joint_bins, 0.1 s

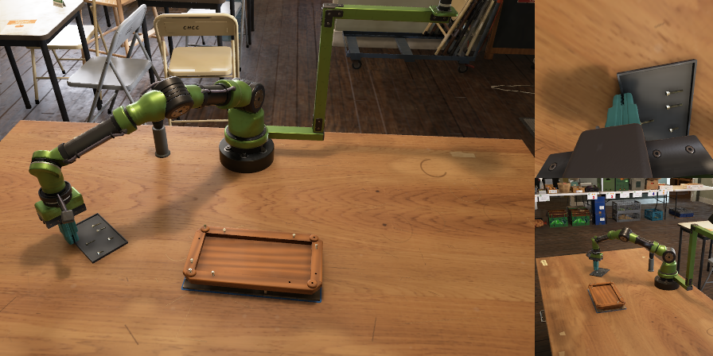R joints 25 64 -42 63 19 79 43, 390 -400 15, 1 0 -100, -75 66 -1, 3. Camera 1166 121 830, -79 -4 -61, -6 100 1

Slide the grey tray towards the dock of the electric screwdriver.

127 126 128 133 129 126 127 1
